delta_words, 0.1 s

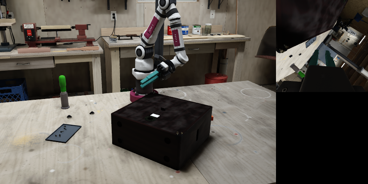R 23 353 1082, -78 36 -51, -2 -83 -56, 19. Camera 553, 0 34 94, 100 0 0

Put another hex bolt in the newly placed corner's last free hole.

R left 21 up 5 near 13 tipnear 10 cw 10 tipright 12
